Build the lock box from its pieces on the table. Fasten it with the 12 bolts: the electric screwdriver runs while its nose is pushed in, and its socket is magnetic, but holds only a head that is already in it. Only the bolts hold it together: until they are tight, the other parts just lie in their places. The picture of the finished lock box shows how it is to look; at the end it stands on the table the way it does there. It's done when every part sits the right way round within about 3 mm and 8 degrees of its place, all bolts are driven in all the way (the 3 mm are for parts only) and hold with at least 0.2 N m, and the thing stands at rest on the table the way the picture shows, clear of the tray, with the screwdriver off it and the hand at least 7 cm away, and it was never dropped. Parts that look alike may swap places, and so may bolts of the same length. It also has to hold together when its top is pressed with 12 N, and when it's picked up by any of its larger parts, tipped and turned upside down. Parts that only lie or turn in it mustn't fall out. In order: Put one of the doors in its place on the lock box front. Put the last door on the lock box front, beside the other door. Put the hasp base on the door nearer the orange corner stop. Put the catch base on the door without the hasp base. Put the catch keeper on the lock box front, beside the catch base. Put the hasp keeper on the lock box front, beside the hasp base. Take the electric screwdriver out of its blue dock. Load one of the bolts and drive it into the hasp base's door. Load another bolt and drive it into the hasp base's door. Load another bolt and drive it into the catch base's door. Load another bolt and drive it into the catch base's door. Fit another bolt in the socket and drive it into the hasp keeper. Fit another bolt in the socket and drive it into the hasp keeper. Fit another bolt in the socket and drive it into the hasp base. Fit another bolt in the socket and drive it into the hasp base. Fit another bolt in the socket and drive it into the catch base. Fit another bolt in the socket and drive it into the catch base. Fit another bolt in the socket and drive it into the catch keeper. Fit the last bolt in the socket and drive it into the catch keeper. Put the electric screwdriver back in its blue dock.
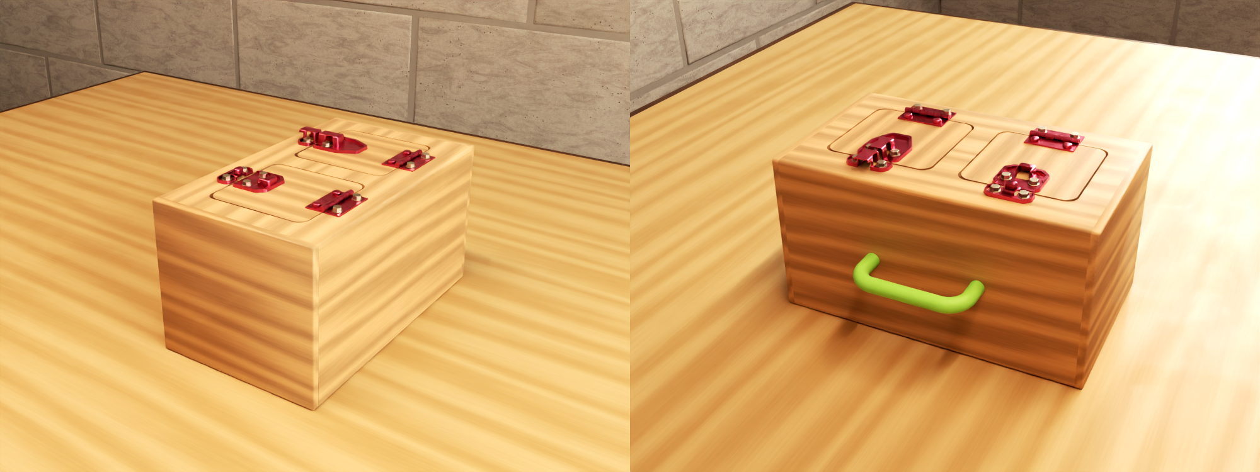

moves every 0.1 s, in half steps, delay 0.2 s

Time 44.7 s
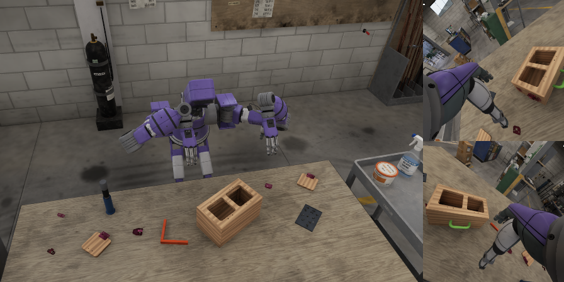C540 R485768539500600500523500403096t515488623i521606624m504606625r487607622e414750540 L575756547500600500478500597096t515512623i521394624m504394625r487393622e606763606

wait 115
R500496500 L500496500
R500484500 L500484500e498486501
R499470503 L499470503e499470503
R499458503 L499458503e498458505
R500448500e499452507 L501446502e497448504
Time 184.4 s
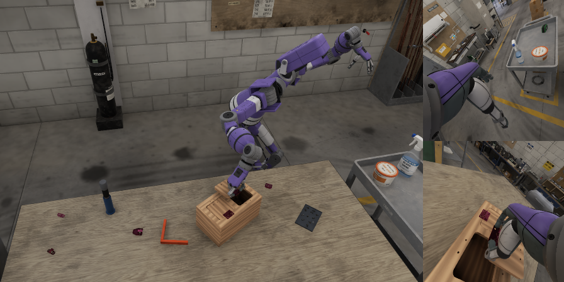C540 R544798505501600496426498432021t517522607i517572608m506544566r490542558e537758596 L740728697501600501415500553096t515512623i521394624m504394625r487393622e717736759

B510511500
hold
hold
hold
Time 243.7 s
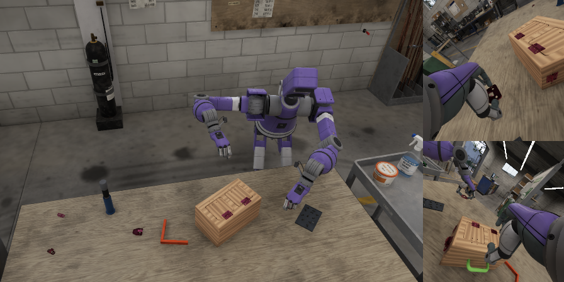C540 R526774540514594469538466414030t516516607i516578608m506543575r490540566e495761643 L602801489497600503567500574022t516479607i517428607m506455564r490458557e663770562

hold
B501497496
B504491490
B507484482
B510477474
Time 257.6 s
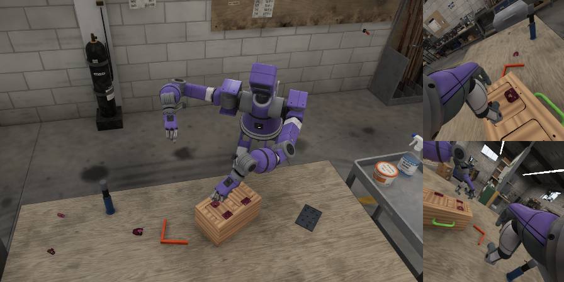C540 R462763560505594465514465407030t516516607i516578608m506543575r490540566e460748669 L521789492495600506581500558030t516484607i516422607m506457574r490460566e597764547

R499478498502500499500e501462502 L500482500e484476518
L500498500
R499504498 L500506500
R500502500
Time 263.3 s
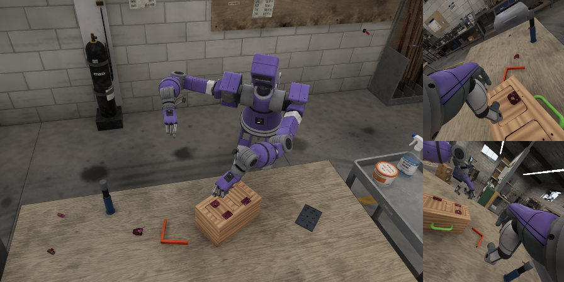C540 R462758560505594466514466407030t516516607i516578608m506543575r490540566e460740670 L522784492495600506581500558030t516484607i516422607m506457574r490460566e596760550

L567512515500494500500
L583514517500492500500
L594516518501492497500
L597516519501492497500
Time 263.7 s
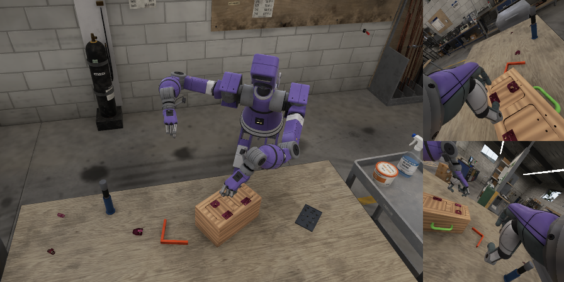C540 R462758560505594466514466407030t516516607i516578608m506543575r490540566e460740670 L536786495495600505578501562030t516484607i516422607m506457574r490460566e610771549

L600516520502492499500
L600516520502492499500
L598516521501492497500
L598518521501492497500
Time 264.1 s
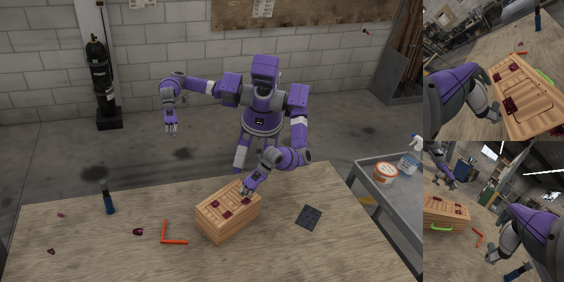C540 R462757560505594466514466407030t516516607i516578608m506543575r490540566e460740670 L557790499495600505574500567030t516484607i516422607m506457574r490460566e628781551

L600518520502492499500
L599516518500492500500
L599516518499492498500e587512535
L599518518501492497500
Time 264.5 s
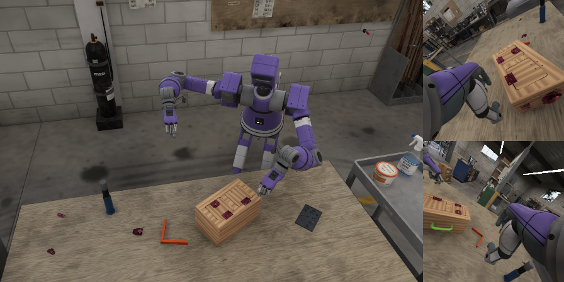C540 R462758560505594466514466407030t516516607i516578608m506543575r490540566e460740670 L578794504495600504570501571030t516484607i516422607m506457574r490460566e645788557

L596518517502492499500
L595518520502492499500
L588514519499492498500
L575512514499494498500
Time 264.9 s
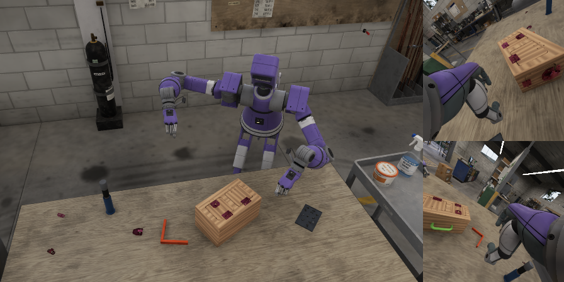C540 R462758560505594466514466407030t516516607i516578608m506543575r490540566e460740670 L599797508496600504566500575030t516484607i516422607m506457574r490460566e663789567

L556510511502496499500
L536506505502496499500
L521502503
hold
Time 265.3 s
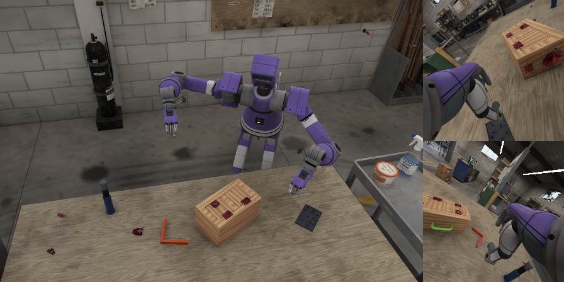C540 R462757560505594466514466407030t516516607i516578608m506543575r490540566e460740670 L612799510496600503562500578030t516484607i516422607m506457574r490460566e673789574

hold
hold
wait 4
B501498501
B501496501
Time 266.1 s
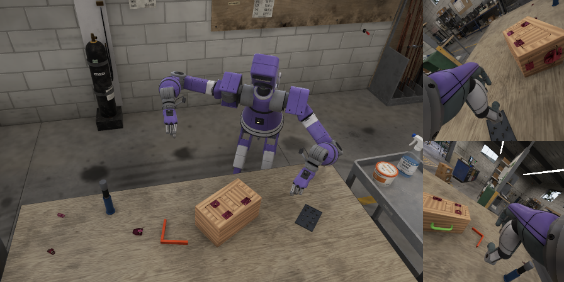C540 R462758560505594466514466407030t516516607i516578608m506543575r490540566e460740670 L613799511497600503562499578030t516484607i516422607m506457574r490460566e674789575

B501494502
B502493502
B502492502
B503491503
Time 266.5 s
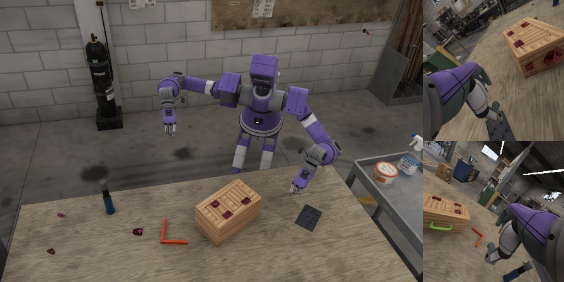C540 R460757559505594466514466407030t516516607i516578608m506543575r490540566e457740669 L612799511496600503562499579030t516484607i516422607m506457574r490460566e672789575

B503489504
B504487504
B504485504
B504484505
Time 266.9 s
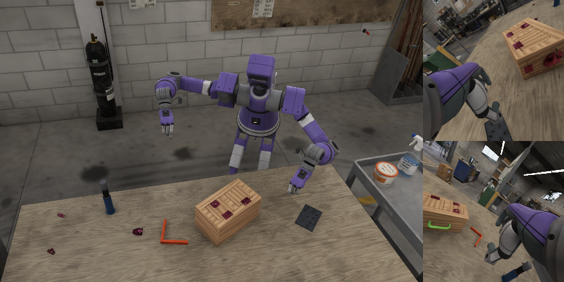C540 R456757558506594466515466407030t516516607i516578608m506543575r490540566e452740668 L608799511496600503561499579030t516484607i516422607m506457574r490460566e668789576

B504483505
B505482505
B506481506
B506480507
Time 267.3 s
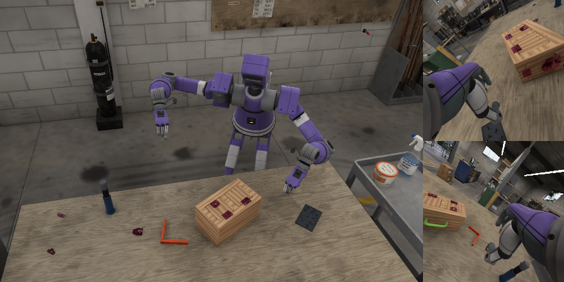C540 R450757557506594466517466407030t516516607i516578608m506543575r490540566e444740666 L603799512496600503560500580030t516484607i516422607m506457574r490460566e661789578

B506478507
B507476507
L498500501 B507475508
B507474508
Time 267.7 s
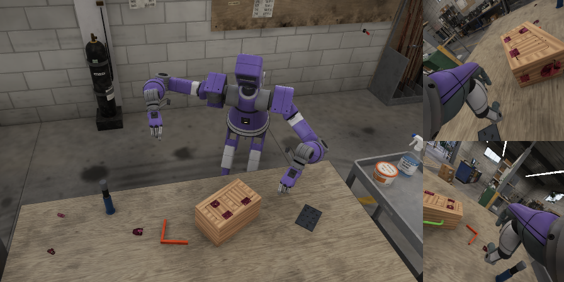C540 R442757554507594467518466408030t516516607i516578608m506543575r490540566e434740663 L596799512496600503558500581030t516484607i516422607m506457574r490460566e653789579

B507473508
B508472509
B508471509
B509469510
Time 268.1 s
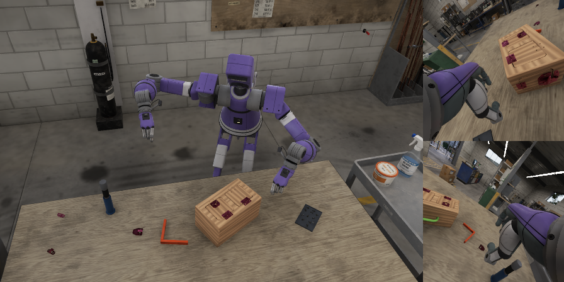C540 R433757550508594467521466408030t516516607i516578608m506543575r490540566e422740659 L587799513496600503556500583030t516484607i516422607m506457574r490460566e643789581

B509469510
B509467510
B509467510
B510466510
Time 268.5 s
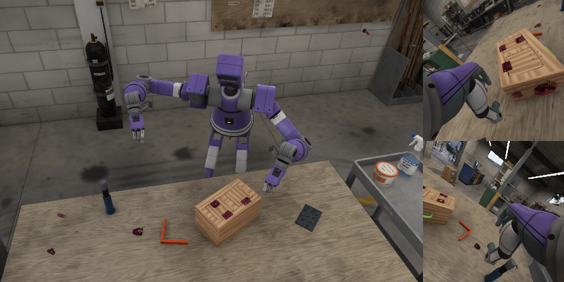C540 R422757546509594467524466409030t516516607i516578608m506543575r490540566e408740655 L577800513496600503554499584030t516484607i516422607m506457574r490460566e630789583

B510465511
B510465511
B511463512
L500500500 B511463511
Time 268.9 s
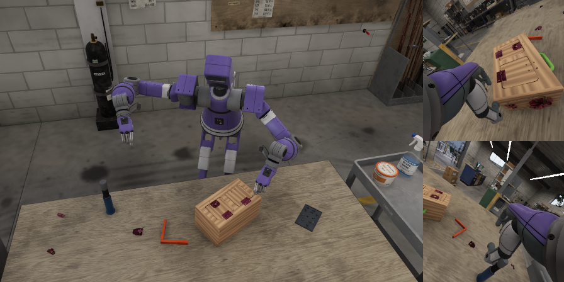C540 R409758541510594467527466410030t516516607i516578608m506543575r490540566e392740649 L566800513496600503551499586030t516484607i516422607m506457574r490460566e617789585

B511462512
B511461512
B511460512
B511460512
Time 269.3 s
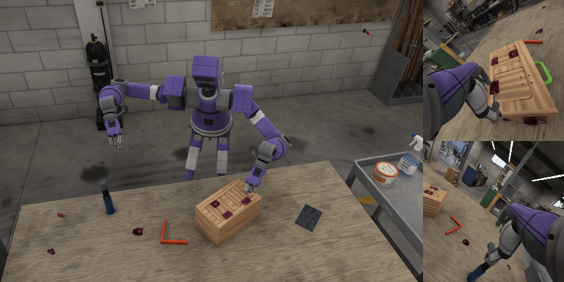C540 R396757534511594468530466411030t516516607i516578608m506543575r490540566e375740642 L554800512496600503548500588030t516484607i516422607m506457574r490460566e602789586

B511460513
B511460513
B512460512
B512459512
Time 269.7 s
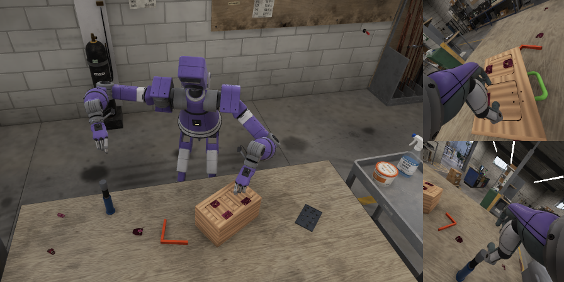C540 R383757528512594468533466412030t516516607i516578608m506543575r490540566e357740634 L541800511496600503544499590030t516484607i516422607m506457574r490460566e586789587

B512459513
B512459513
B512459513
B511459513
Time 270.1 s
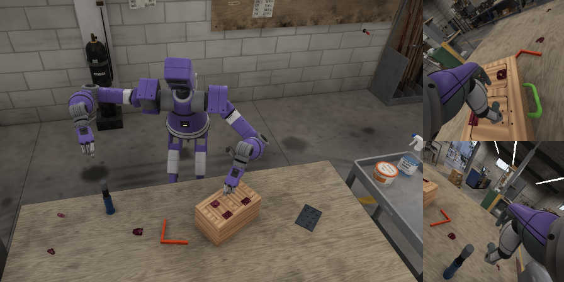C540 R369757520513594469536466413030t516516607i516578608m506543575r490540566e340740625 L528800510496600502541499591030t516484607i516422607m506457574r490460566e570789587

B511459513
B511459512
B512459512
B512459513
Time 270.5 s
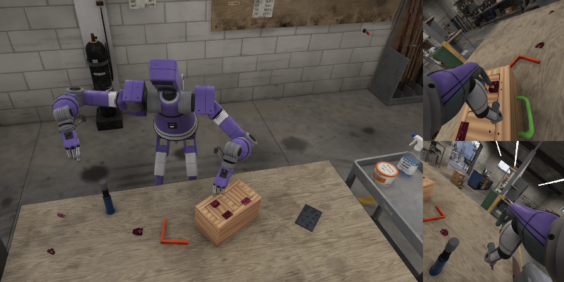C540 R356757512514594469540466415030t516516607i516578608m506543575r490540566e322740616 L515800508496600502537500593030t516484607i516422607m506457574r490460566e554789587

B512459513
B512459513
B511460512
B511460512
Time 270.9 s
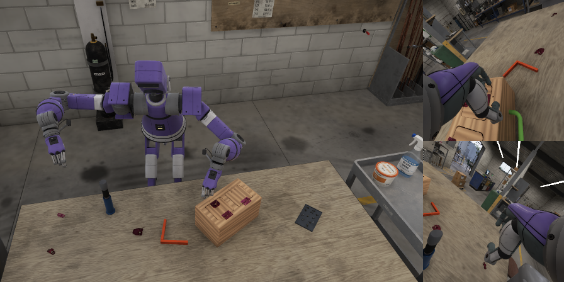C540 R343757503516594470543466416030t516516607i516578608m506543575r490540566e305740606 L502800505496600502534500594030t516484607i516422607m506457574r490460566e538789585

B511461512
B511461512
B511462512
B511462512
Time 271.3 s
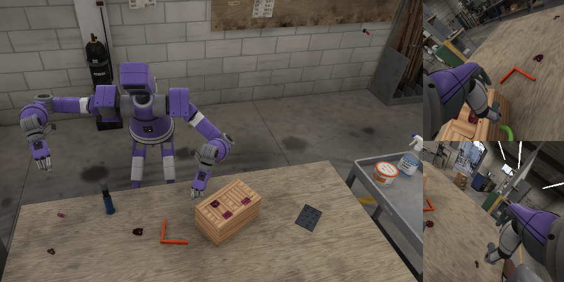C540 R330758494517594470546466418030t516516607i516578608m506543575r490540566e289740596 L489800502496600502530499595030t516484607i516422607m506457574r490460566e523789584

B510464511
B510465511
B510464511
B510466511
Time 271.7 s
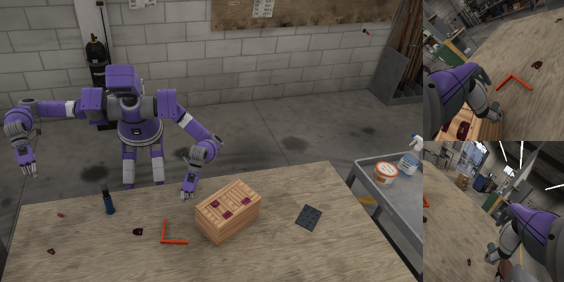C540 R320757486518594471549466420030t516516607i516578608m506543575r490540566e275740586 L478800499495600502527500596030t516484607i516422607m506457574r490460566e509789582

B510466510
B509467510
B509468510
B509469510
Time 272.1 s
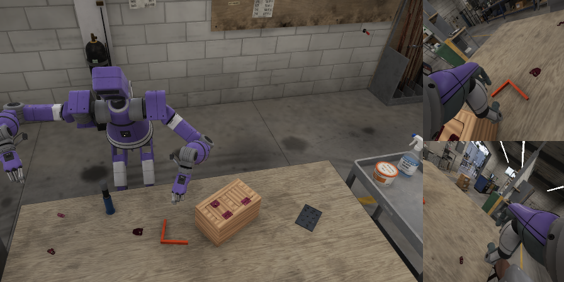C540 R310758477519594472551466421030t516516607i516578608m506543575r490540566e262740576 L467800496495600502524499597030t516484607i516422607m506457574r490460566e496789579

B508470509
B508472509
B508472509
B508473508
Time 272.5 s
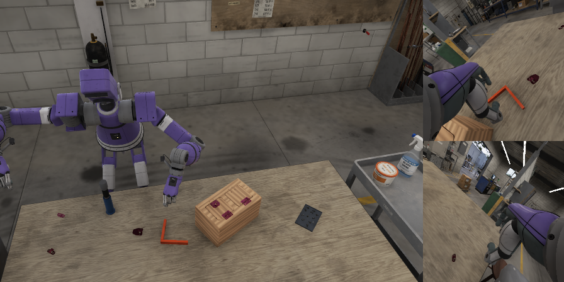C540 R301758470520594472554466423030t516516607i516578608m506543575r490540566e250740567 L458800493495600502521499598030t516484607i516422607m506457574r490460566e484789577

B507475508
B506477507
B506478507
B506479506
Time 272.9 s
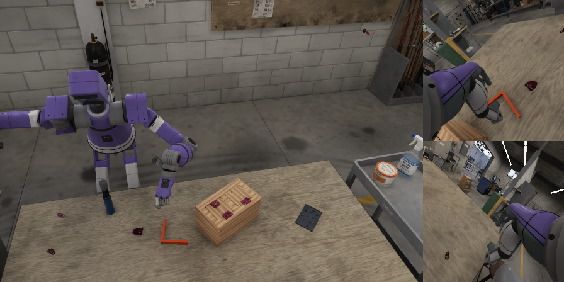C540 R294758463520594473555466424030t516516607i516578608m506543575r490540566e241740559 L451800490495600502519499598030t516484607i516422607m506457574r490460566e475789575

B506480506
B505481506
B505482506
B504484505
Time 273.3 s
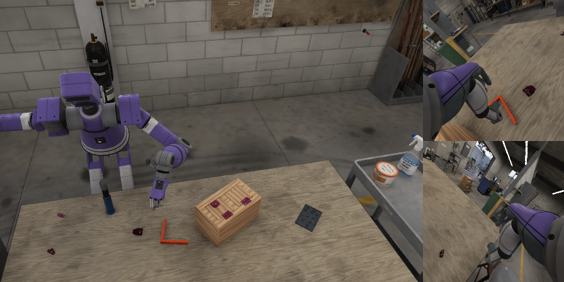C540 R288758458521594473557466425030t516516607i516578608m506543575r490540566e234740553 L445800487495600501517499599030t516484607i516422607m506457574r490460566e467789573

B504485504
B504487504
B503489504
B503490503
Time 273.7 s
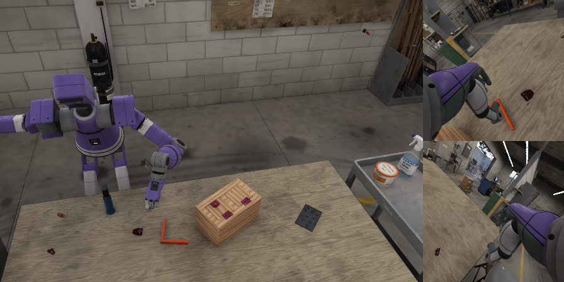C540 R284758454521594473558466426030t516516607i516578608m506543575r490540566e228740548 L440800486495600501516499599030t516484607i516422607m506457574r490460566e461789571

B502491502
B502493502
B502495502
B501496502
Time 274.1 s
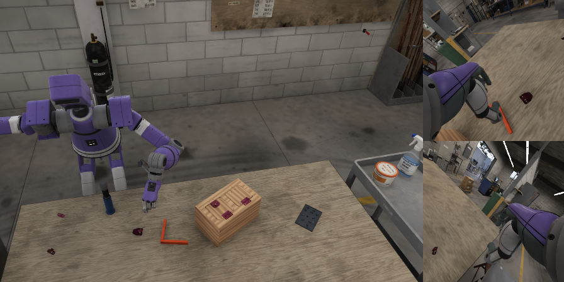C540 R282758451521594473558466426030t516516607i516578608m506543575r490540566e225740545 L437800484495600501515499599030t516484607i516422607m506457574r490460566e458789570

B501497501
hold
hold
hold
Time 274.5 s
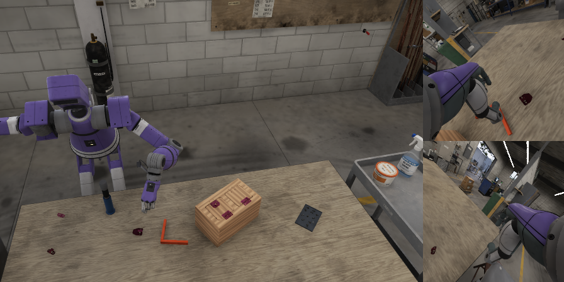C540 R281758450521594473559466427030t516516607i516578608m506543575r490540566e224740544 L437800484495600501514499599030t516484607i516422607m506457574r490460566e457789570

hold
hold
hold
hold
hold
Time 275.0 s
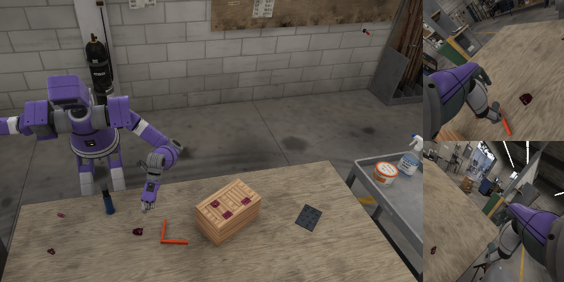C540 R281758450521594473559466427030t516516607i516578608m506543575r490540566e224740544 L437800484495600501514499599030t516484607i516422607m506457574r490460566e457789570

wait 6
L500504500
L498514501
L496530500
L494546501
L492562502
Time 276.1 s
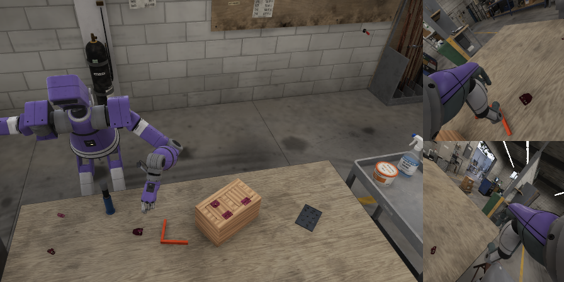C540 R281758450521594473559466427030t516516607i516578608m506543575r490540566e224740544 L436802484495600501514499599030t516484607i516422607m506457574r490460566e456790571

L489578501500498500500
L489588501
L487590501
L487582501
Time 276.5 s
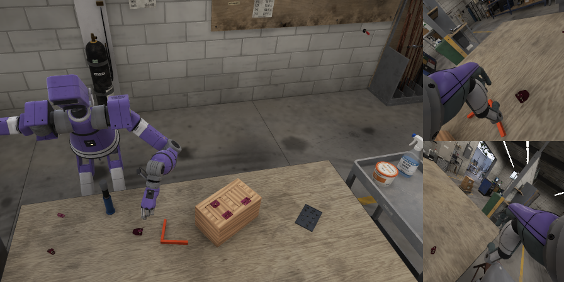C540 R281757450521594473559466427030t516516607i516578608m506543575r490540566e224740544 L434816484495600502514499599030t516484607i516422607m506457574r490460566e453796576

L490570502
L495552503
L494536501
L496520500
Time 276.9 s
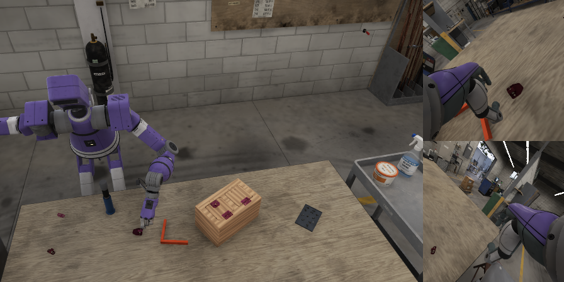C540 R281758450521594473559466427030t516516607i516578608m506543575r490540566e224740544 L432833485495600502514499599030t516484607i516422607m506457574r490460566e449801580

hold
hold
L500498500500498500500
hold
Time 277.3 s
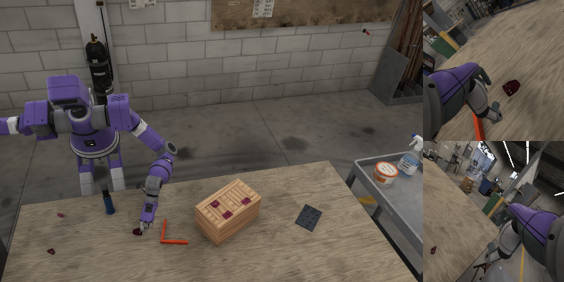C540 R281758450521594473559466427030t516516607i516578608m506543575r490540566e224740544 L431837485495600501514499599030t516484607i516422607m506457574r490460566e448801580

L500500500
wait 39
L497502499
L493506499
L485512496500502500500
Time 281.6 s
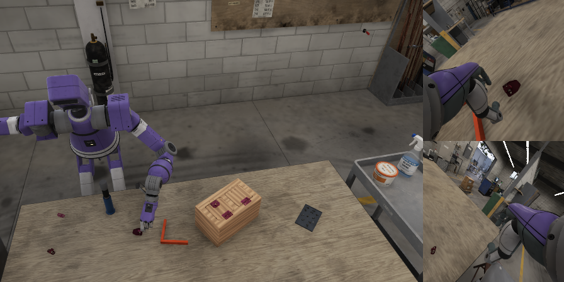C540 R281758450521594473559466427030t516516607i516578608m506543575r490540566e224740544 L431837485495600501513499599030t516484607i516422607m506457574r490460566e447802580

L475518494
L468522493500502500500
L466526494
L471526494498502501500
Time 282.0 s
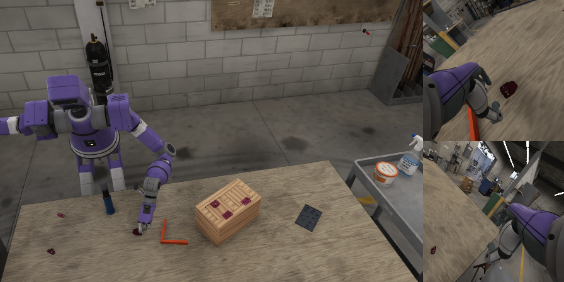C540 R281758450521594473559466427030t516516607i516578608m506543575r490540566e224740544 L427840484495600501514499599030t516484607i516422607m506457574r490460566e445804579

L478526495
L487522495
L493520499
L497514499
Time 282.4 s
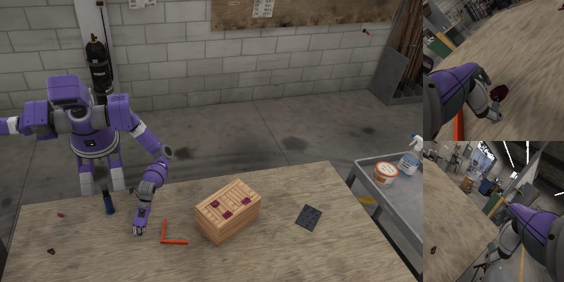C540 R281758450521594473559466427030t516516607i516578608m506543575r490540566e224740544 L422845482495600501515500599030t516484607i516422607m506457574r490460566e441807578

L500510500
hold
L500502500
hold
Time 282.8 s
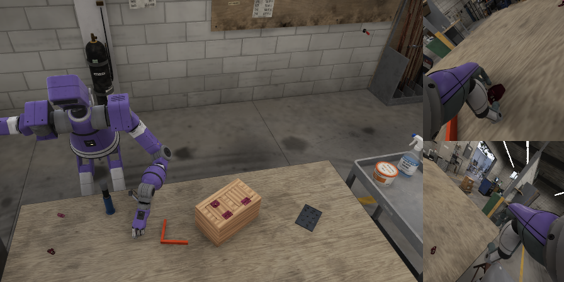C540 R281758450521594473559466427030t516516607i516578608m506543575r490540566e224740544 L421848482495600501515500599030t516484607i516422607m506457574r490460566e441807579

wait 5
L500502500
hold
L500504500
hold
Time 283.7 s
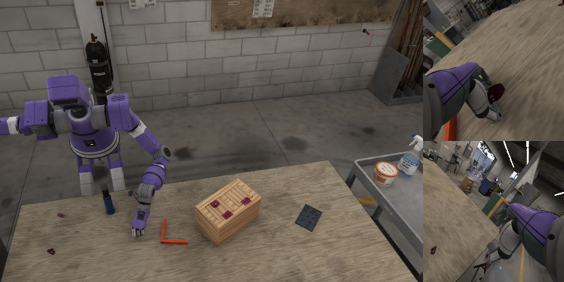C540 R281758450521594473559466427030t516516607i516578608m506543575r490540566e224740544 L421848482495600501515500599030t516484607i516422607m506457574r490460566e441807578

L500502500
L500502500
hold
hold
Lt500501500
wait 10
Lt500495500i500505500
hold
Li501505500
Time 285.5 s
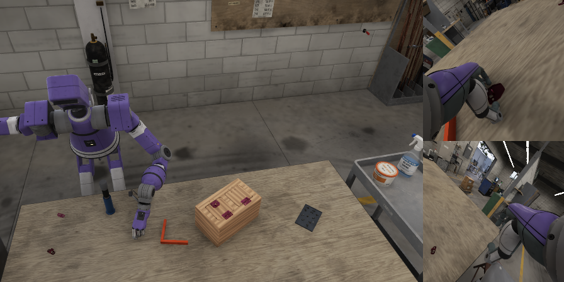C540 R281758450521594473559466427030t516516607i516578608m506543575r490540566e224740544 L421849482495600501515500599029t516484607i516423608m506457574r490460566e441807578

Lt501496499i501505500
Lt501497500
Lt501500500i499500500
Lt500499499i500502499m500500499r500500499
L500502500t500498499i501504499m500500497r500500497
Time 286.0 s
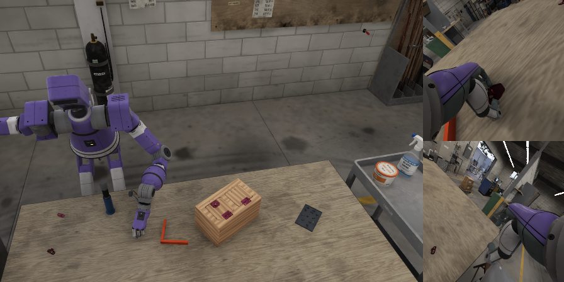C540 R281757450521594473559466427030t516516607i516578608m506543575r490540566e224740544 L421849482495600501515500599022t517480607i517428608m506457574r490460566e441807578

L500502500
Lt500496499i501505499m500500497r500500497
Lm500500497r500500497
Lm500500497r500500497
Lm500500497r500500497
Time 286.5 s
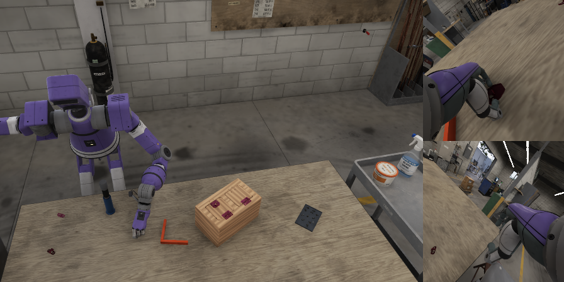C540 R281757451521594473559466427030t516516607i516578608m506543575r490540566e224740544 L421849482495600501515500599022t517480607i517428607m506457570r490460563e441807579

Lm500500497r500500497
Lm500500497r500499498
Lm500499498r500499498
Lm500499498r500499499
